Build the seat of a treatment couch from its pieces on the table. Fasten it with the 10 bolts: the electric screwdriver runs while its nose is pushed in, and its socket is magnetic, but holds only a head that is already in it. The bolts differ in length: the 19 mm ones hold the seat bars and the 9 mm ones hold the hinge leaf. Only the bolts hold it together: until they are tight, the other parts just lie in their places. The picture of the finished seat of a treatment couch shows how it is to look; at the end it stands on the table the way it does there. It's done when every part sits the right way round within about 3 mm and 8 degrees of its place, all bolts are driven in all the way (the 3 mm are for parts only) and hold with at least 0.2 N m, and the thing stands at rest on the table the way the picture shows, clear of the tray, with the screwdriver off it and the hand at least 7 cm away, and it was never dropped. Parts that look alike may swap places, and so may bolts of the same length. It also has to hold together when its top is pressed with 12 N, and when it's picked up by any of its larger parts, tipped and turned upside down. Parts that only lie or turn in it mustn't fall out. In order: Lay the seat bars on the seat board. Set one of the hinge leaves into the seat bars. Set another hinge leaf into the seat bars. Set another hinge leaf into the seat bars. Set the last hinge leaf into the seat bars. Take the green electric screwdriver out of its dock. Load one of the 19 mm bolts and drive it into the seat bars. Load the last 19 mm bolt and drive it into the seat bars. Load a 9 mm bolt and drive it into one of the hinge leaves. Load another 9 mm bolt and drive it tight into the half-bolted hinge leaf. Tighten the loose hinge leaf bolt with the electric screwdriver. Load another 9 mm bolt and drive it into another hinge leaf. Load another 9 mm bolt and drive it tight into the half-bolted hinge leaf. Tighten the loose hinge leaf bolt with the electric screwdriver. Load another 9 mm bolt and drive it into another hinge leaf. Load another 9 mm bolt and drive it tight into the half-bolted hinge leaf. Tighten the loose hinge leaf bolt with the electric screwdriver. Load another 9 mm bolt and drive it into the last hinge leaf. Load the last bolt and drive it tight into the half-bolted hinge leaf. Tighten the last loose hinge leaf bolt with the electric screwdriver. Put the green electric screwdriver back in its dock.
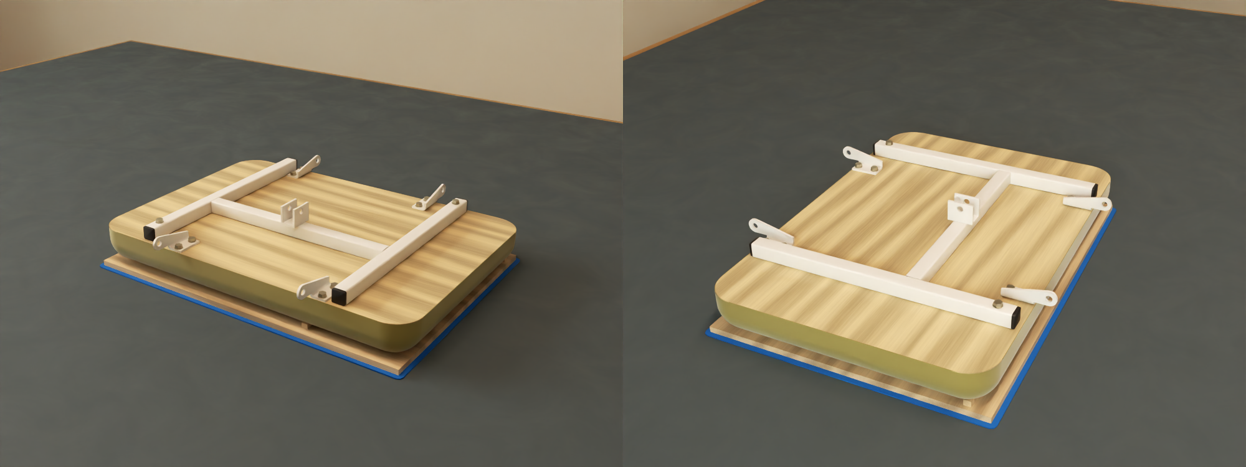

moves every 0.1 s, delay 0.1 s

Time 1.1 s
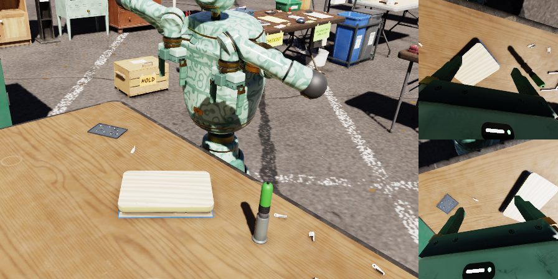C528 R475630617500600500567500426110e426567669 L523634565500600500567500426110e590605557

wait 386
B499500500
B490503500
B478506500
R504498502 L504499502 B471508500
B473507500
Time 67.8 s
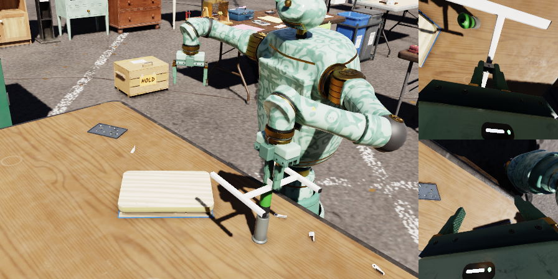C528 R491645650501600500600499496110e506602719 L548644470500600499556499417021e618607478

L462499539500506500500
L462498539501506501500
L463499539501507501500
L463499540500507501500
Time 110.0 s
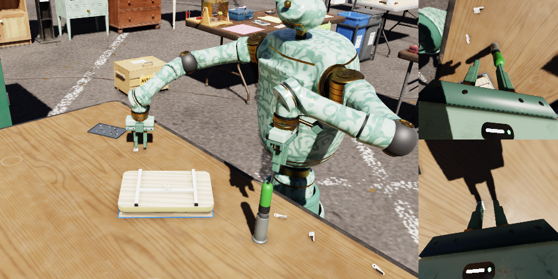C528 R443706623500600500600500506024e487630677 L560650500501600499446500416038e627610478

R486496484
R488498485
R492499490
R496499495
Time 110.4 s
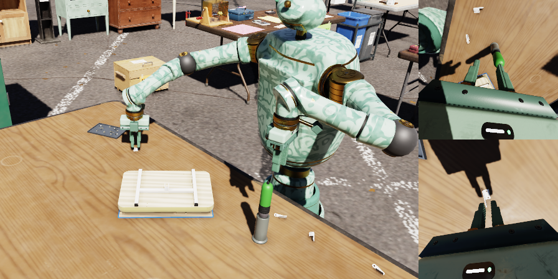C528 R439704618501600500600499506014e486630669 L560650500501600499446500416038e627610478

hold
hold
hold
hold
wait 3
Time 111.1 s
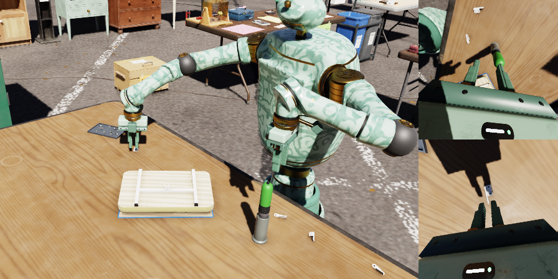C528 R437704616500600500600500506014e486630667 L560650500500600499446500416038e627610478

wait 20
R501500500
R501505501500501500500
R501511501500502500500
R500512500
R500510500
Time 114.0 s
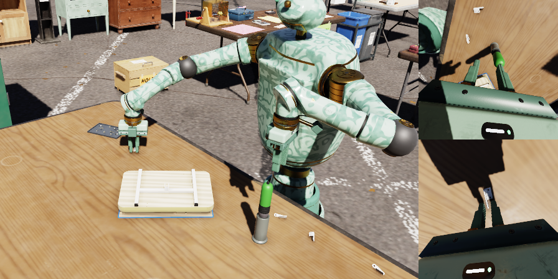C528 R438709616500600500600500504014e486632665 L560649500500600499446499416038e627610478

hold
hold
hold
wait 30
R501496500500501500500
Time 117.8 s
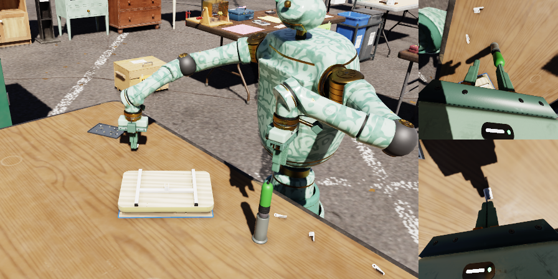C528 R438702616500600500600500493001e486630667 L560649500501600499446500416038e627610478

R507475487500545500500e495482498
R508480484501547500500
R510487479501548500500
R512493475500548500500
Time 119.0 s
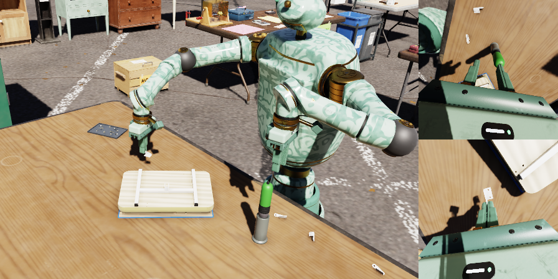C528 R452692586500600503449502414001e485619647 L560650500501600499446499416038e627610478

R514500472500547501500
R513501475500543501500
R509503483500533501500
R505505489500523501500
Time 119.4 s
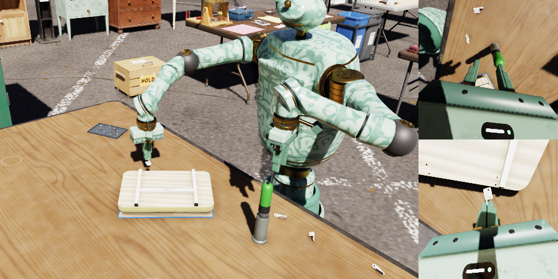C528 R457693575500600504408502461001e488617636 L560650500501600499446500416038e627610478

R505507492500518501500e505490484
R505508493500516501500e506478479
R502505494500515501500e508475477
R501503497500511500500
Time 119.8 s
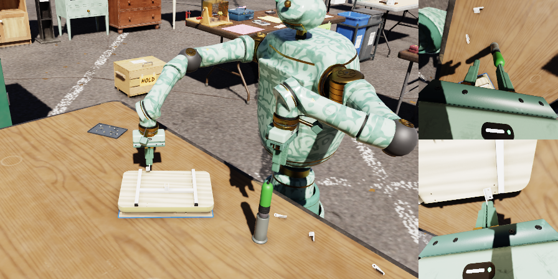C528 R459696571500600504401500487001e490614629 L560650500501600499446499416038e627610478

hold
Re501497498
hold
hold
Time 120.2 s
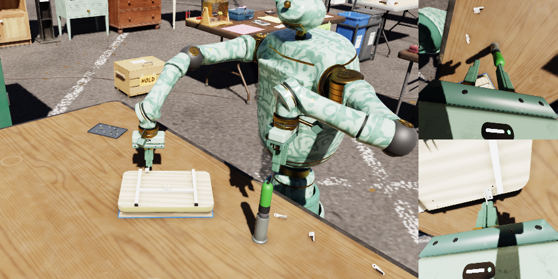C528 R459696571500600504400501494001e492610625 L560649500501600499446499416038e627610478

R500500500
hold
hold
hold
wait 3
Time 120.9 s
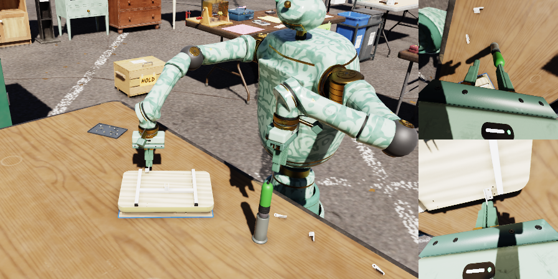C528 R459697571500600504400501493001e492610625 L560650500500600499446500416038e627610478

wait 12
R499500500
R495503499500501501500
R493504499
R495504499e501511499
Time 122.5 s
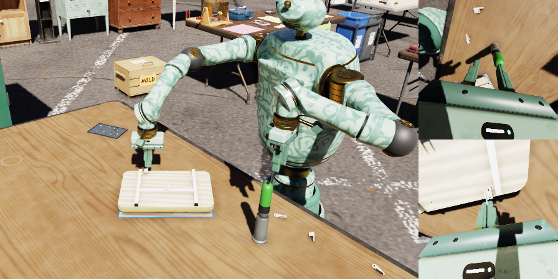C528 R457697570500600504400500494001e492611624 L560650500500600499446499416038e627610478

hold
R499501500
hold
R501501501
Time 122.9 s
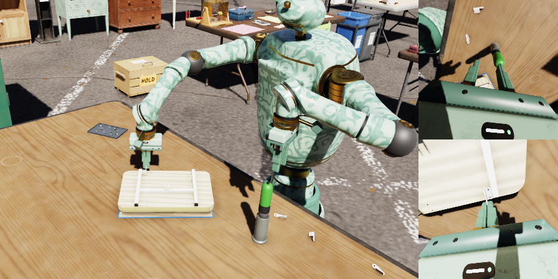C528 R456698570500600504400500494001e493614624 L560649500500600499446499416038e627611478

R501501501
hold
R500500500500500500515
hold
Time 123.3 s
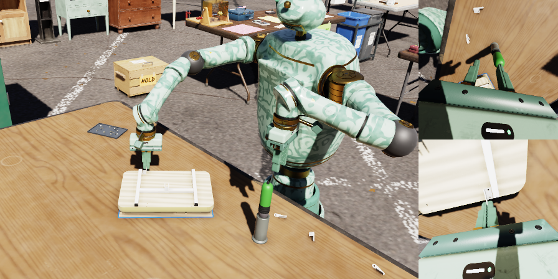C528 R456699570500600504400500494001e493614624 L560650500500600499446500416038e627611478

R501500500
hold
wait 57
R500497500 L503501500500500500486
R500489500 L510507496500501500500
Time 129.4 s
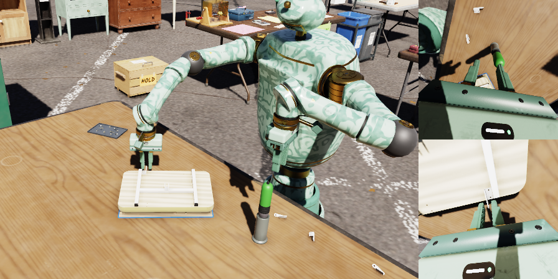C528 R457699570500600504400500494015e493614624 L560650500500600499446500416038e627611478

R502483503500497500500 L520513491500503500500
R506484512499488499500 L530520486500504500500
R510488523499477499500 L536525483500505500500
R514491533500465499500 L539527482500505500500
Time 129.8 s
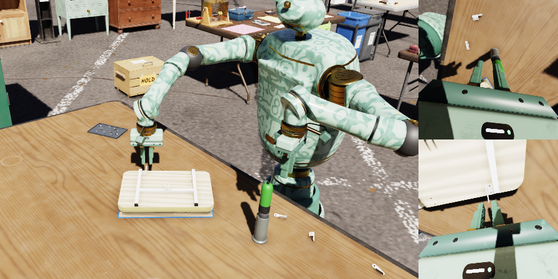C528 R458694572500600504401500487015e490609628 L568655496501600499443500418024e637610480

R518492539500457498500 L540528482500505500500
R519492542500454498500 L541528481500505501500
R519492543500453498500 L541529481500505501500
R519493543500453498500e495492547 L541528480500506500500
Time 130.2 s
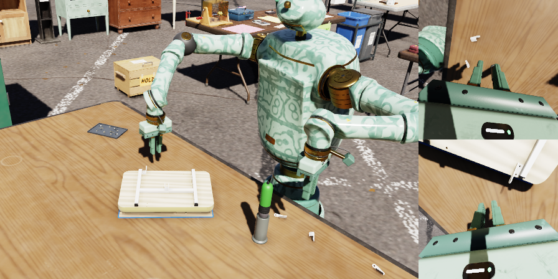C528 R464691587499600503423501436015e484602647 L584667488500600500437500422024e656602488

R518493543500453498500 L540528480500506500500
R518494543501453498500 L540527480500505500500
R519493543501453498500 L540527481499505500500
R519493543500453498500 L541527481499506500500
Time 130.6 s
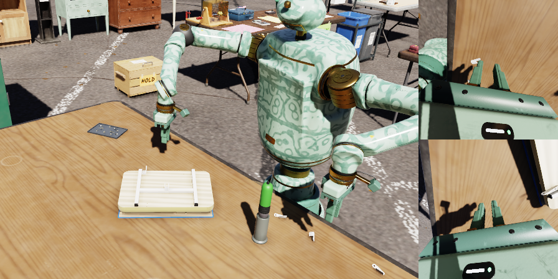C528 R472688605499600502481502402015e483599667 L601679480500600500431500427024e666596496

R519493544500453499500 L541528481500506500500
R519494544500453499500 L541529481500505500500
R519494543501453499500 L539528481499505500500
R519494543501453499500 L535525483499505500500e505505503
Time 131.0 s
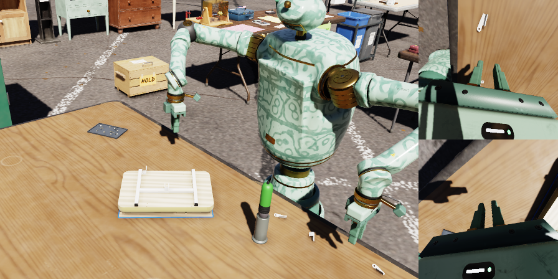C528 R480685623500600501547501412015e487601688 L618692472500600500426500433024e670594500

R518493542501453499500 L530520485500504500500
R517493541500455499500 L523515489500503500500
R516495538500460499500 L515511493
R513496532501467500500 L507505496
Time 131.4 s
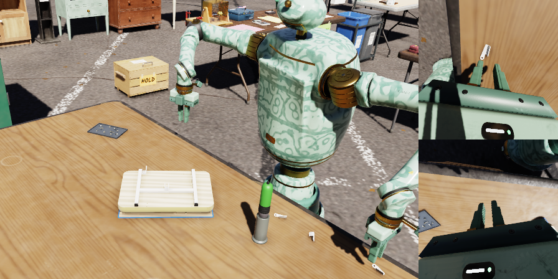C528 R487682640500600500591500460015e496603708 L631701466500600501422500437024e671596501

R510497523501475500500
R505498512501486500500
hold
R500500501
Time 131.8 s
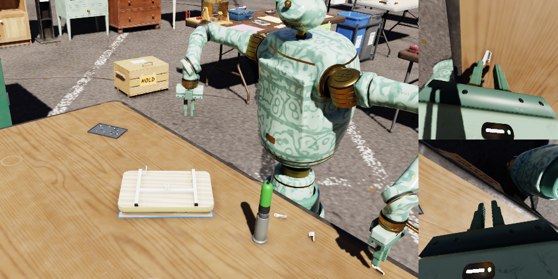C528 R491680650500600500600500495015e505605718 L633702465500600500422500438024e671596500

hold
hold
hold
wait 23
L501502498500501500500
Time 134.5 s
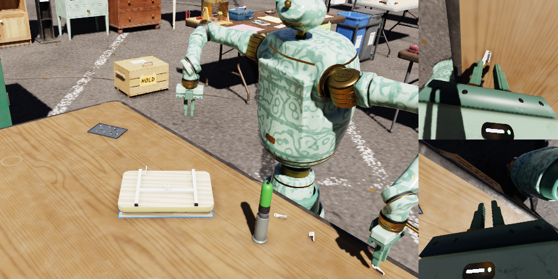C528 R491680650500600500600500495015e505605718 L633702465500600500422500438024e671596500

L503506493
L504510489
L504512491499500500500
L501511495
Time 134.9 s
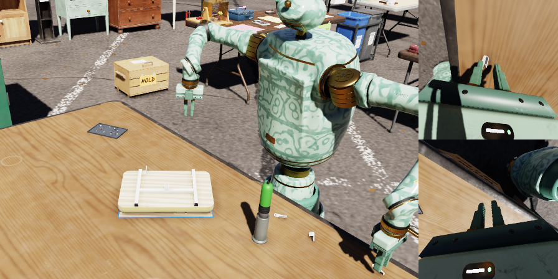C528 R491680650500600500600500496015e505605718 L634705462500600500421500438024e670598499

L498507497
L496504496
L495502496
L494500495
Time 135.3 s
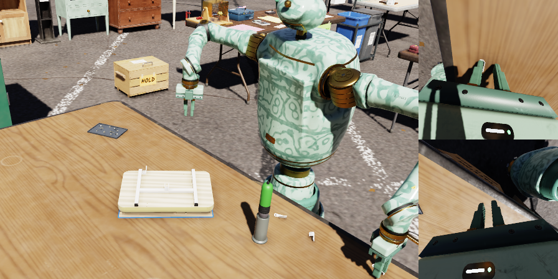C528 R491680650500600500600500495015e505605718 L633708460500600499421500438024e668600497

L494498495
L495495497
L497489501
L500487507500500500490
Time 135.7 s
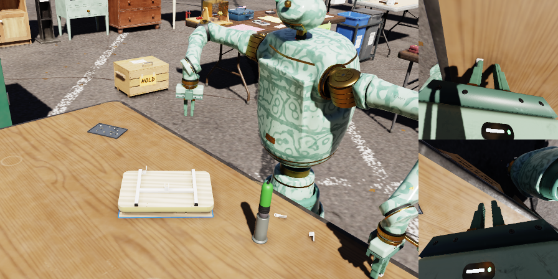C528 R491680650500600501600500495015e505605718 L631707459500600499421500438024e666601495

L502491516e510495510
Re500498500 L503497521
L502499520
L502499515
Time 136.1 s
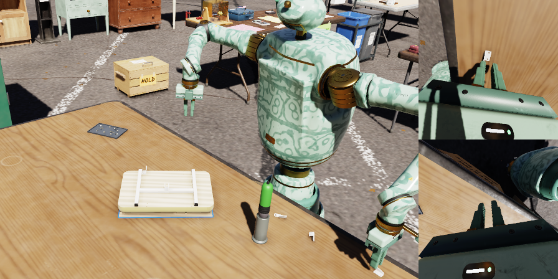C528 R491680650500600500600500495015e505606718 L631704465500600499421500438014e670598499

hold
L500500503
hold
hold
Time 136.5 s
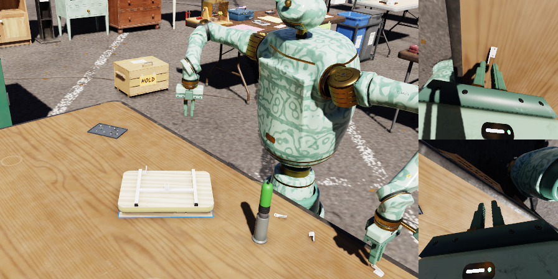C528 R491680650500600501600500496015e505605718 L631704468500600499421500438014e671596500

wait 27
L501501500
L501506500500499500500
L500510500e496507496
L499512499500499500500
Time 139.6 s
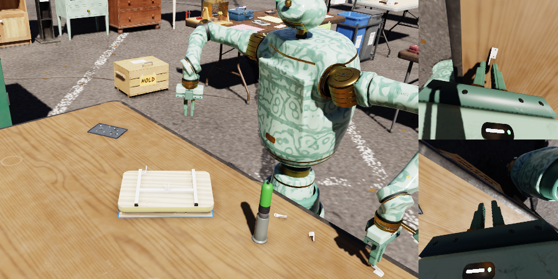C528 R491680650500600500600500496015e505605718 L632706468500600500422500438014e670597499

L500510500
L501505500
hold
L500500500
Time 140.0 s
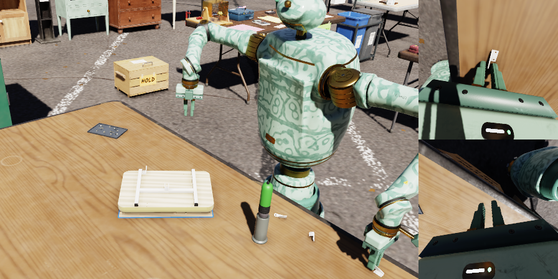C528 R491680650500600500600500495015e505605718 L632709468500600500422500437014e669599498

L500500501500500500486
hold
hold
hold
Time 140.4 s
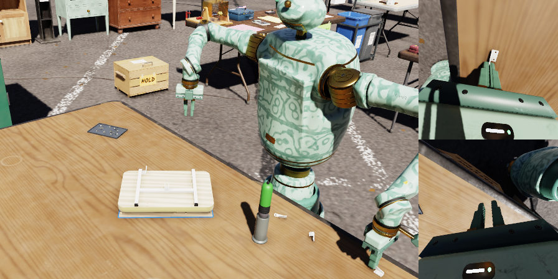C528 R491680650500600500600500495015e505605718 L632709468500600500422500437001e669599498

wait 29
L500495500
L500484500
L500472500
L500461501e515486518
